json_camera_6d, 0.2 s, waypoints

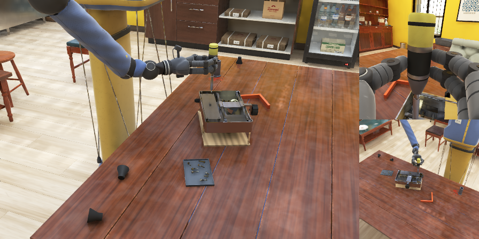R 130 -244 1451, 95 -18 26, 32 46 -83, 31, tips 0 -27 176, 15 26 178, -15 26 178. Base. Camera 757, 1 -87 -48
{"arm": {"position": [0.130, -0.244, 1.451], "rotation": [-0.029, -0.871, -0.491, 0.316, 0.458, -0.831], "gripper": 0.031, "thumb": [0.000, -0.027, 0.176], "index": [0.015, 0.026, 0.178], "middle": [-0.015, 0.026, 0.178]}, "base": [0.000, 0.000, 0.000]}

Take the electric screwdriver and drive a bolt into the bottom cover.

{"arm": {"position": [0.130, -0.244, 1.451], "rotation": [-0.029, -0.872, -0.488, 0.316, 0.456, -0.832], "gripper": 0.016, "thumb": [0.000, -0.007, 0.168], "index": [0.015, 0.010, 0.173], "middle": [-0.015, 0.009, 0.173]}, "base": [0.000, 0.000, 0.000]}
